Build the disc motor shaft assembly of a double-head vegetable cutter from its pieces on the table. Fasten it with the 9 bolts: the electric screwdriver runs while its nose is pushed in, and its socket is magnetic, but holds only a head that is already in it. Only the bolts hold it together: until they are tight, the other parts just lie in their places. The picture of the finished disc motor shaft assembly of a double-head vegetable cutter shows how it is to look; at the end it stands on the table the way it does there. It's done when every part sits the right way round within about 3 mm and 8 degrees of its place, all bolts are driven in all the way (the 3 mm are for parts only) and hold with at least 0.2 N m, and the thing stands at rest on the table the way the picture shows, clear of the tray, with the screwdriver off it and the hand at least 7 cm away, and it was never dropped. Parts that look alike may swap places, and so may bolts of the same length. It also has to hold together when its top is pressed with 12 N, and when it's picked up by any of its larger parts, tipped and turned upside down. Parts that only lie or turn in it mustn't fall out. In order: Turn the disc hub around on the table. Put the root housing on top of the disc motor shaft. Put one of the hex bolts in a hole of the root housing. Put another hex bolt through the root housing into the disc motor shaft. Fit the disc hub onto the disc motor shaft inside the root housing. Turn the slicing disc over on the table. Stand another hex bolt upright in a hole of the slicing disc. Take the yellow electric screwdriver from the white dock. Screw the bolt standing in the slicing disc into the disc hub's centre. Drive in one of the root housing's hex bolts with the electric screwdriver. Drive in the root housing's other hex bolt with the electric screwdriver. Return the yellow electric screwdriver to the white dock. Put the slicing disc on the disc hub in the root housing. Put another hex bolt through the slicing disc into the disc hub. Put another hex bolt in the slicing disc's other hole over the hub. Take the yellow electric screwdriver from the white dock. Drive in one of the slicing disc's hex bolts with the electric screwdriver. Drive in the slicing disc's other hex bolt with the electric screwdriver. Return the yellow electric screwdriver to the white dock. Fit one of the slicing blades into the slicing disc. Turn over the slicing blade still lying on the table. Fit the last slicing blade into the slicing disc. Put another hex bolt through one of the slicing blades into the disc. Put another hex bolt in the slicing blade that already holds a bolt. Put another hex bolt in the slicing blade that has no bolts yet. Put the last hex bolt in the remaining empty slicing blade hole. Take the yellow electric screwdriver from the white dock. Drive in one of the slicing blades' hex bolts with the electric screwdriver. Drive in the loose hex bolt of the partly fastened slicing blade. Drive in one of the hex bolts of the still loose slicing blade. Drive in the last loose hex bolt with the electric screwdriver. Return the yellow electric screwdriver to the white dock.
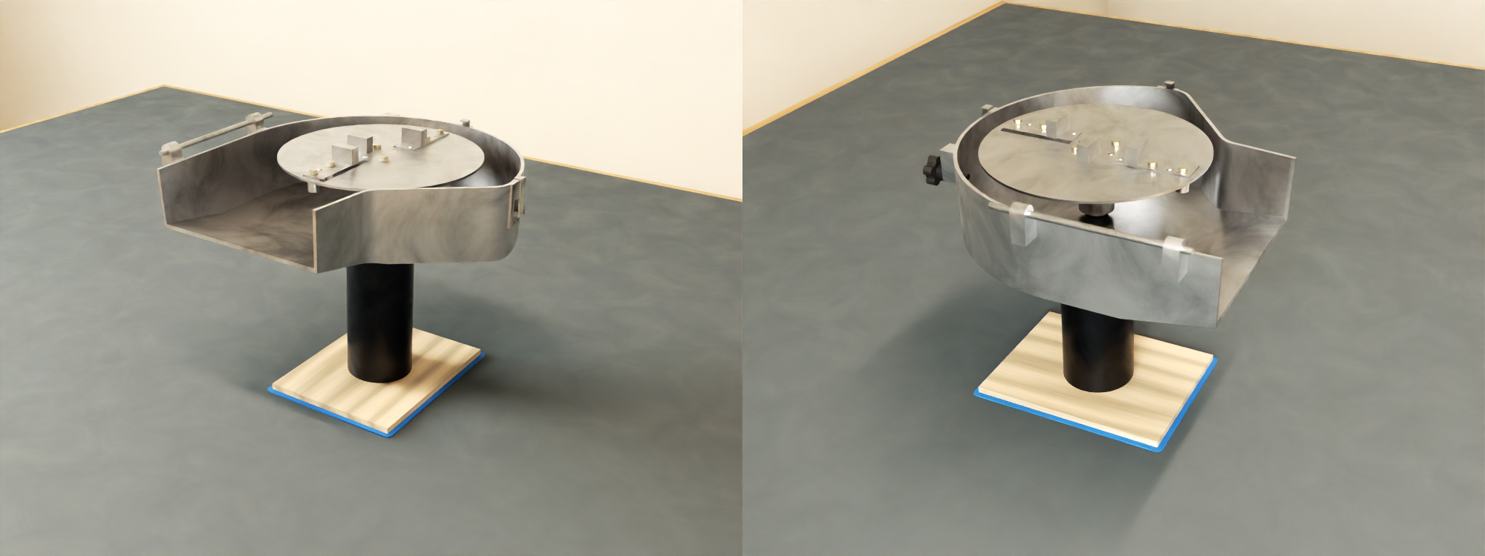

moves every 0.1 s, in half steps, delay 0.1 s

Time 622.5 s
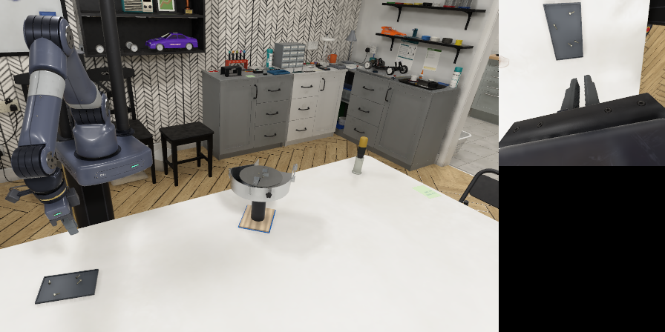C528 R387648425509597523457483589012e371532474

R483524489524570507500
R483522489526570508500
R486522491526568508500
R488522490526566508500
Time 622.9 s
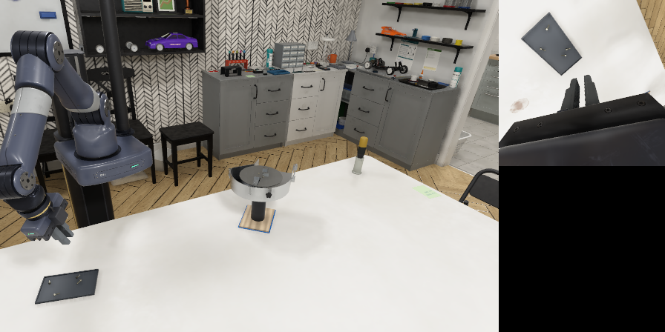C528 R384653423519592534509464593012e367540466

R486522491529568510500
R486522491531564511500
R486524491534564513500
R488524490536564512500
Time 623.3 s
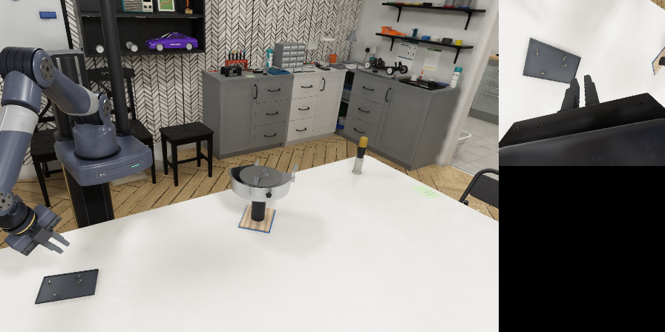C528 R381658420531586541554448566012e362549459

R488522490536562512500
R486524491538562514500
R488526490540560514500
R487528489542558515500
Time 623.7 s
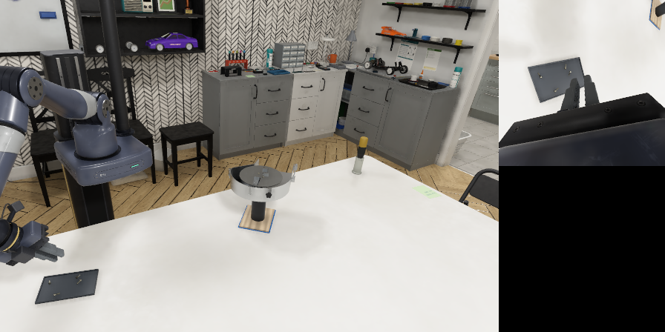C528 R378664418544577547580443518012e357560453

R489530488544558515500
R489532488546556514500
R489534488549554516500
R490536490549550516500
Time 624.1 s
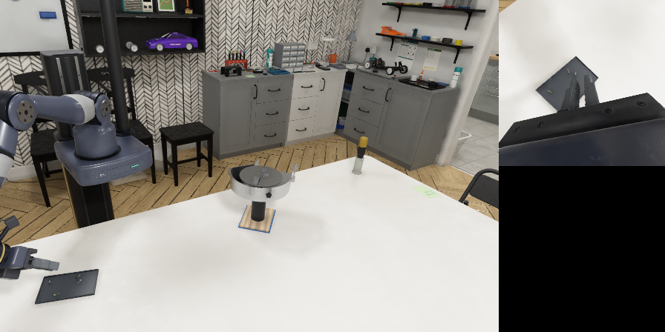C528 R375671415557566550582456464012e351573448

R492542492551550515500
R492552494553546515500
R495558497548540514500
R498554498533526509500
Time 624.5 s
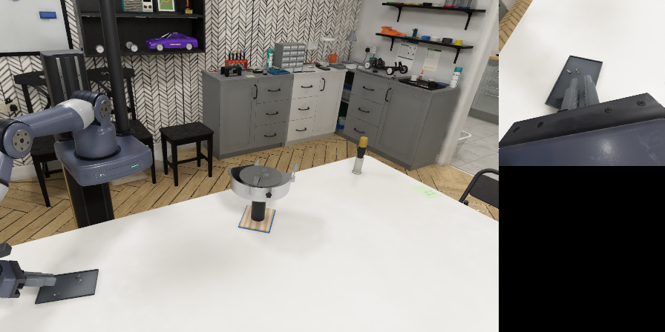C528 R374681413568553551565488425012e345591445

R500540500518514506500
R500520502
R500504502
hold
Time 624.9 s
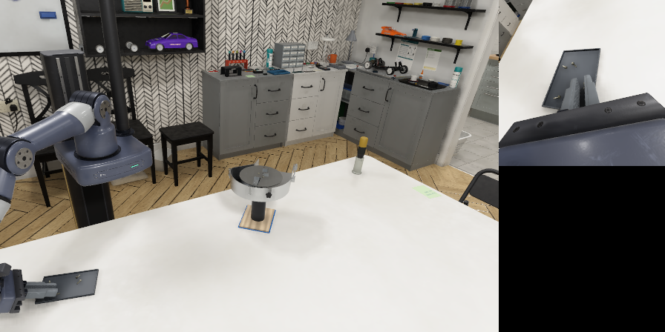C528 R374689413571550550558499419012e344604446

hold
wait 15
R500500500
R500502500
R500504500
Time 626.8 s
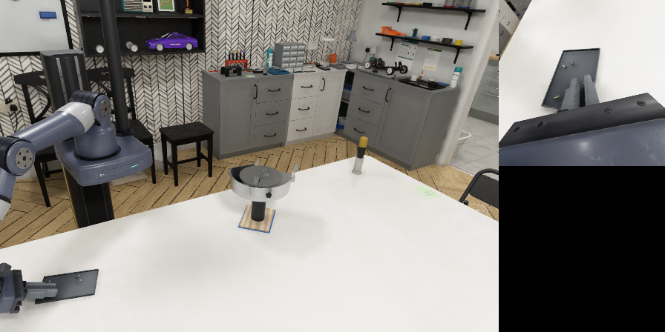C528 R374689412571550550558499419012e344604446

R500506500
hold
R500500502
R500498502500500500497
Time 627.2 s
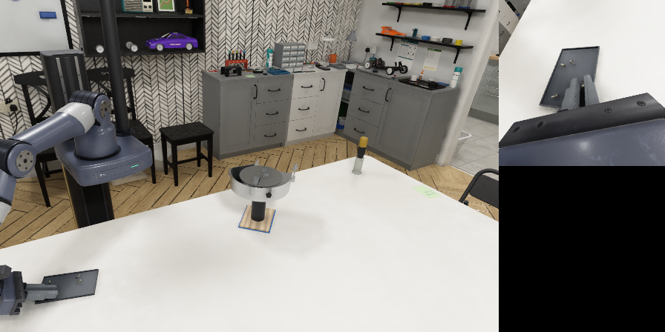C528 R374690412571550550558499419012e344606446

R500500502500500500506
hold
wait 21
R500500502
R500502502
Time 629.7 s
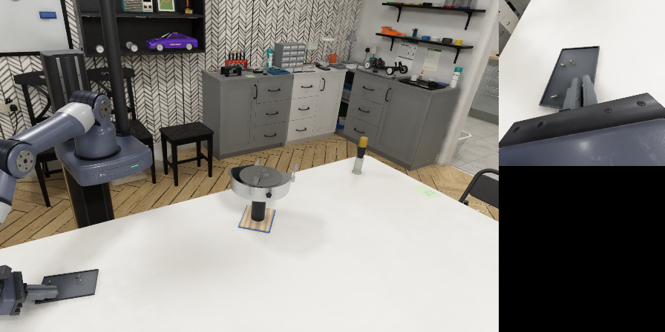C528 R374690412571550550558499419008e344606446

R500504502
R500504502
R498504502
hold
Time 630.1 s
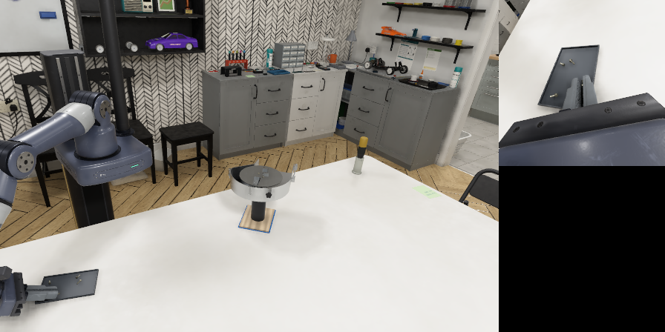C528 R374691412571550550558499419008e344607446

R500498502
hold
hold
hold
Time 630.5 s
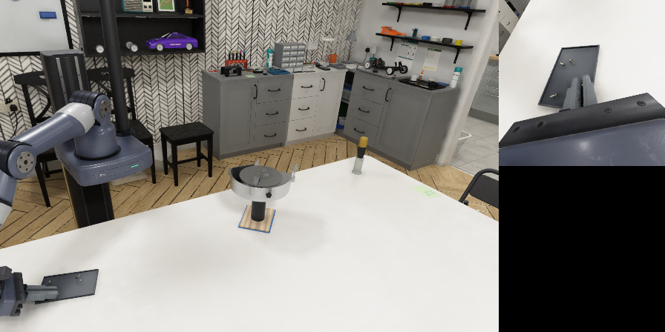C528 R374691412571550550558499419008e344607446

hold
hold
hold
R500498502500500500492
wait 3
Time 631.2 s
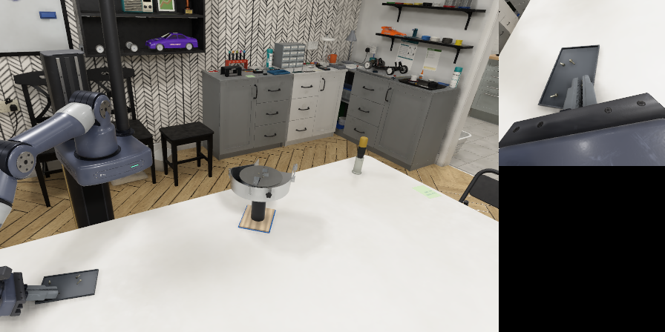C528 R374691412571550550558499419006e344607446

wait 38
R500492502
R500474502498498498500
R505452505495496497500
R515432513495492497500
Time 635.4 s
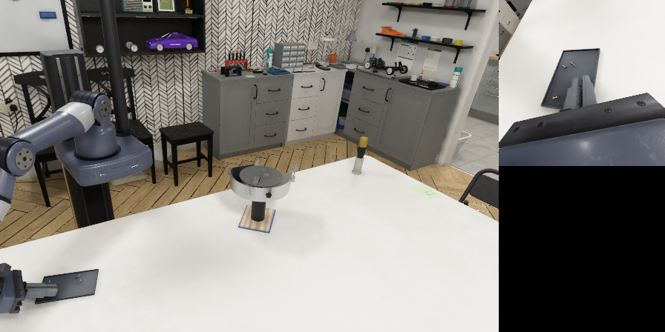C528 R374687412571550550559498419006e344604446

R530422522493486495500
R542422533488478492500
R553430543485472489500
R562438548485468487500
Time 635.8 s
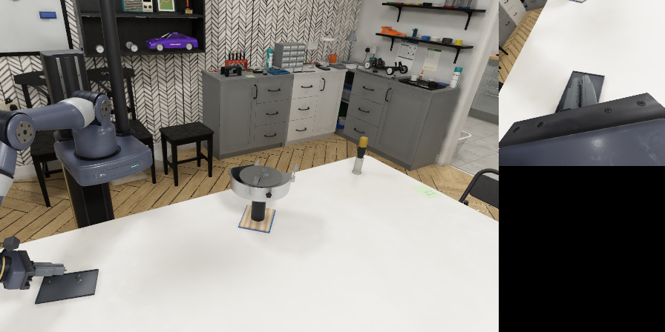C528 R381671418566551555568489428006e348585446

R567446551483466487500
R572454554478462486500
R573460553476460483500
R576464555475456481500
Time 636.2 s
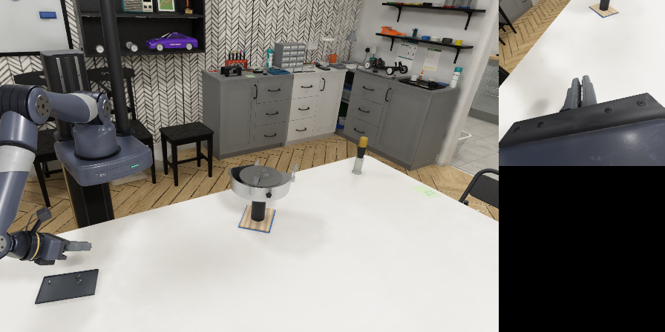C528 R396660429555554564583472452006e361569449

R573466553475454481500
R576468555472452478500
R579470558470450476500
R578472556470448476500
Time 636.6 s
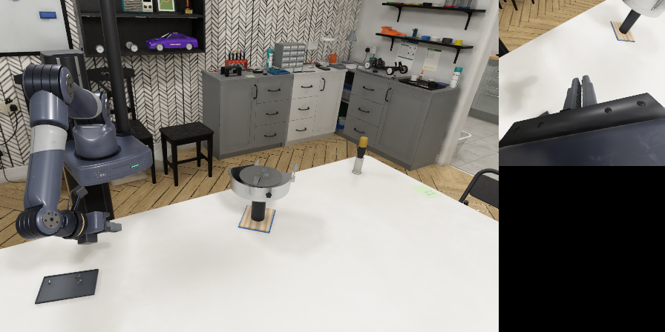C528 R413653441540560569587452491006e376558455

R578472554472446474500
R578474554471444470500
R575476553471442470500
R573476549473442469500
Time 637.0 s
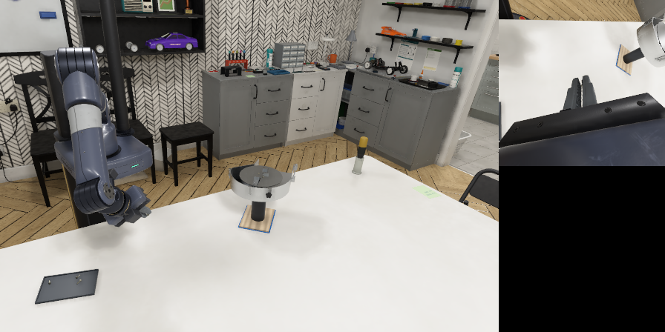C528 R431648452524569568570439537006e390549465

R573476551472440467500
R573476551475442469500
R575478553475440469500
R578480554474440467500
